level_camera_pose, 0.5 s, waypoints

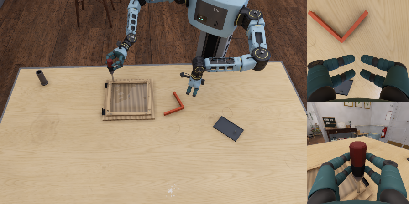R -244 1063 1036, -48 16 -86, -87 0 49, 25, tips 19 -20 131, 19 21 130, -19 21 130, -19 -20 130. L 240 1126 888, 0 100 0, 39 0 92, 11, tips 19 13 109, 19 -14 109, -19 -13 109, -19 13 109. Base. Camera 1995, 1 81 59, 100 -1 0
R439766509452516414413500549025t500500500i500500500m500500500r500500500 L560782472500600500539500592011t500500500i500500500m500500500r500500500 B500500500

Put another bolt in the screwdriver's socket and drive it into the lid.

R439767509452516414413500549010t500525489i500461476m500461477r500537479 L560781472500600500539500592011i500499500
